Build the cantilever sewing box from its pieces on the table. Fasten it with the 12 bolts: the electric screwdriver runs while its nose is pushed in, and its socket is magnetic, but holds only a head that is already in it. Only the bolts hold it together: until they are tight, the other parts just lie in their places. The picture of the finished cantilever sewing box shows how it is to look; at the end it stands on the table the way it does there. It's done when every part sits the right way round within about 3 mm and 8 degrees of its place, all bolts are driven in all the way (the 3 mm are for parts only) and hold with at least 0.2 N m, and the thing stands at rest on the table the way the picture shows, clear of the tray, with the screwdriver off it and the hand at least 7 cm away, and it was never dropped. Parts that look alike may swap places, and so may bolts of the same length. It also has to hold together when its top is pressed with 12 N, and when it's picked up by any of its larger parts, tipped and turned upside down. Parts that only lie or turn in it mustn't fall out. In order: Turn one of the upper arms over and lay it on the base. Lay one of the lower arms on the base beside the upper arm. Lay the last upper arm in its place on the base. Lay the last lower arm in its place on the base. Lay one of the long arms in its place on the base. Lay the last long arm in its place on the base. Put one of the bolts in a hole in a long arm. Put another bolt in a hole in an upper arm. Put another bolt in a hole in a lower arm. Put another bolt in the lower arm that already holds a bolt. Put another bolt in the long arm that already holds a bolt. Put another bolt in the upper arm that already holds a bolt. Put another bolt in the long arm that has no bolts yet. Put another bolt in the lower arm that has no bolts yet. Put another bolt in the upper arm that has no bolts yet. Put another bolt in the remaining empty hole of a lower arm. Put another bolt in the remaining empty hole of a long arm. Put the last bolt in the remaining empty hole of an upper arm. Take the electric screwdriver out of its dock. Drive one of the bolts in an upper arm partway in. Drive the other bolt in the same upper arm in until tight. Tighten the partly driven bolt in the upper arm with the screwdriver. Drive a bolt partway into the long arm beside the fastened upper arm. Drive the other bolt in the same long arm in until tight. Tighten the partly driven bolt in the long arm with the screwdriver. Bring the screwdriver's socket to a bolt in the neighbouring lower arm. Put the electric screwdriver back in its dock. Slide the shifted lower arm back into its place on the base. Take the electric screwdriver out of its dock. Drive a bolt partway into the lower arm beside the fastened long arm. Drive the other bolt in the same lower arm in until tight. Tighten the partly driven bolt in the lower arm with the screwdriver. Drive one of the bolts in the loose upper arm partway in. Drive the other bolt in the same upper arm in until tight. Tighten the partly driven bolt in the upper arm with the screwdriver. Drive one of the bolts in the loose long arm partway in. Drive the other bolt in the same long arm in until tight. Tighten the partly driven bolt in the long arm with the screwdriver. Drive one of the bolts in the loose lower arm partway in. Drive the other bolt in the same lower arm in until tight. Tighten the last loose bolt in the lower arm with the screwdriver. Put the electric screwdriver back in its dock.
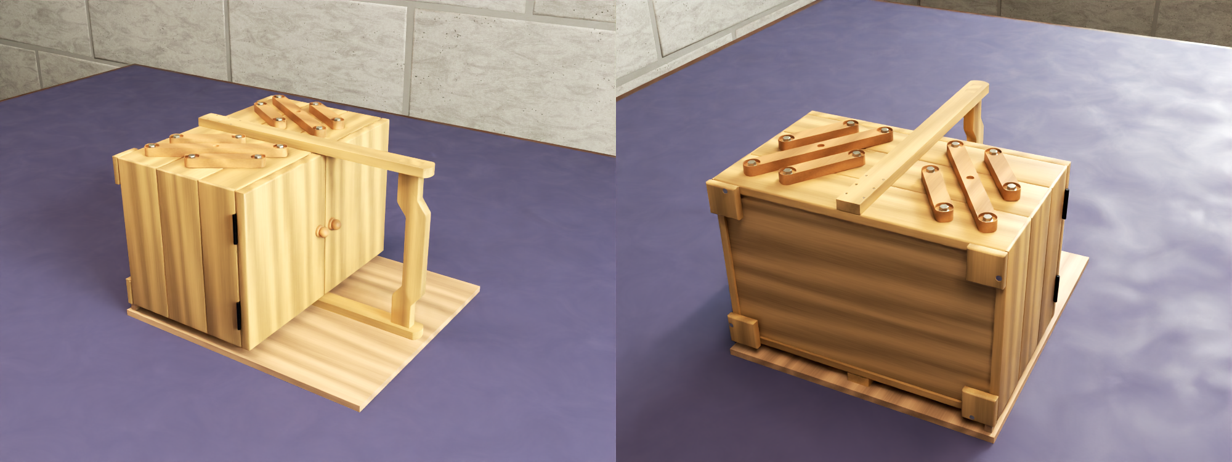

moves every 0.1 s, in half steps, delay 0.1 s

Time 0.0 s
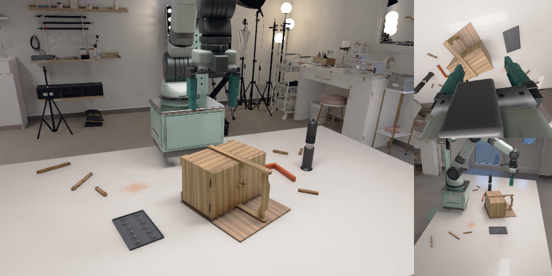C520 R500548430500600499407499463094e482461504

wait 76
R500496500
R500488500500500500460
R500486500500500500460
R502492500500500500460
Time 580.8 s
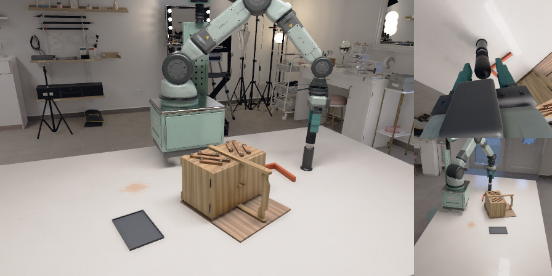C520 R598596527500600499485499401056e540482543

R500538500
R500526500
R500516500
R500508500
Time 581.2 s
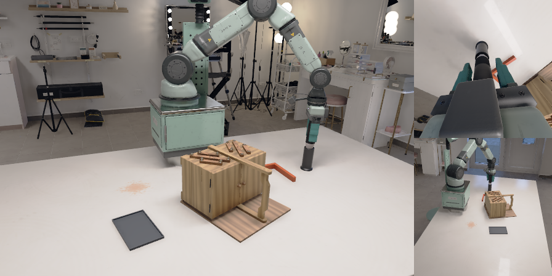C520 R598604527500600499485499401056e544486543

R500504500
R502502498500502500460
R500502498500502500460
R500502498500500500460
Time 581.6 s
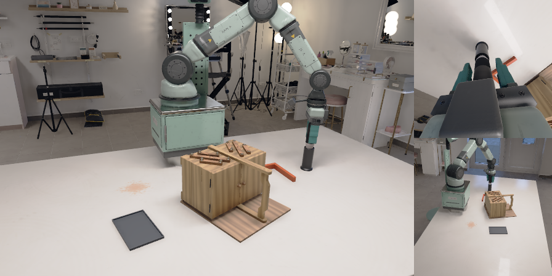C520 R598605527500600499484499401056e544487542

R500502500500498500460
R499502494500500500465
hold
hold
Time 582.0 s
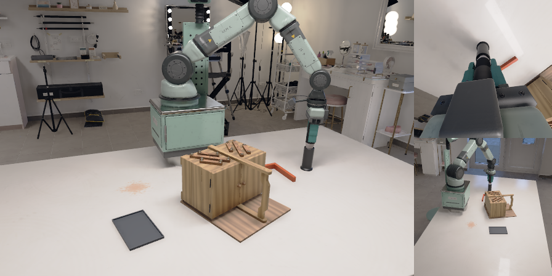C520 R598605528500600501484501401035e544487542

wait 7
R499498494
R499492494
R499474494
R501448496
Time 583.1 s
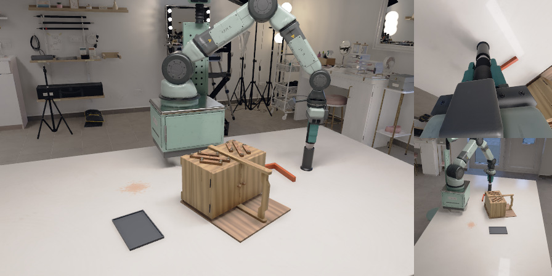C520 R598605528500600501484501401035e544487541

R502426500
R502416502e467458516
R500414500
R500412500
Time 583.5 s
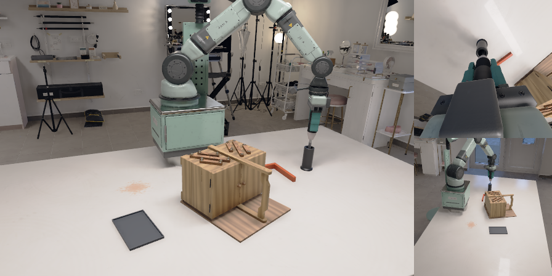C520 R598592527500600500484500401035e539480544

R497412495
R493412487500502500500
R480414467500510500500
R462416441500516500500
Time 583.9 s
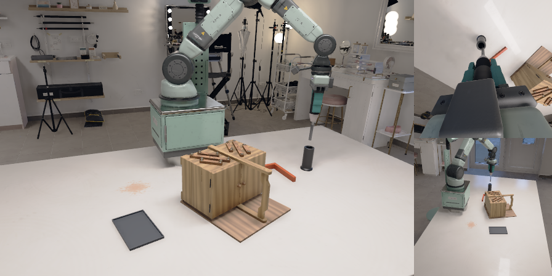C520 R597573526500600500484500401035e530472544

R447428420500522500500
R440448413500524500500
R430466409500526500500
R425484414500528500500
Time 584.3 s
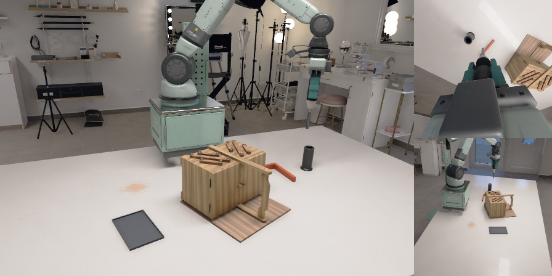C520 R587559511501600500469500405035e519464540

R422494419500528500500
R420498426500526500500
R419498432500526500500e469486491
R414496437498528502500
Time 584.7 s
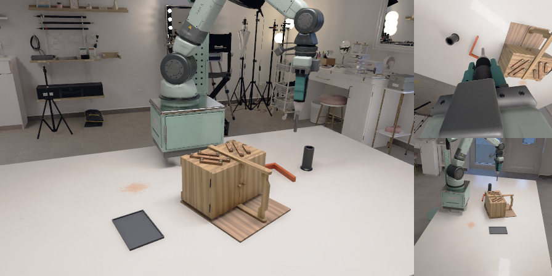C520 R571557494501600500451500413035e511460535

R414496444498526502500
R408496445500526500500
R408498453500528500500
R409498461500528500500
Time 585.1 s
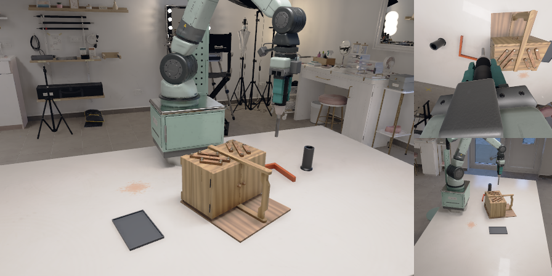C520 R551557481501600500434500424035e503457533

R408498465500526500500
R409496471500526500500
R415502476500526502500
R420510481500524500500
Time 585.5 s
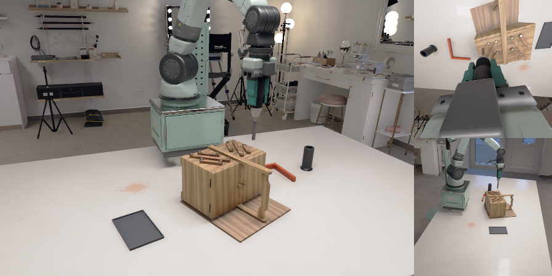C520 R530556473501600500419501441035e493454532

R438514489500518500500
R464514496500510500500
R483512498500506502500
R494506499
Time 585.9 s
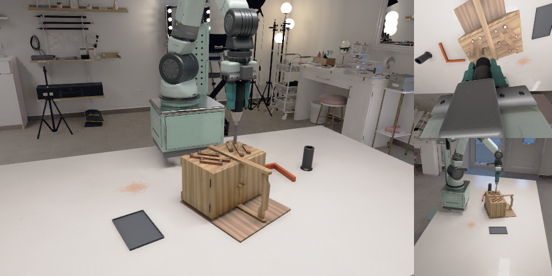C520 R519559471501600500413501450035e491453531

hold
hold
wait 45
R498500502
R499502504
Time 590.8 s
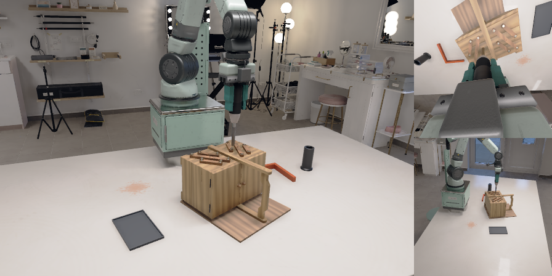C520 R518560471500600500413500451035e491453531

R497504507
R497506507
R497506507
R499506504
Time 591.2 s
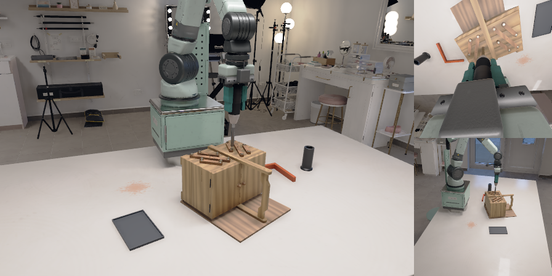C520 R517562472500600500413500451035e491453531

hold
hold
hold
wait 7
R498498502
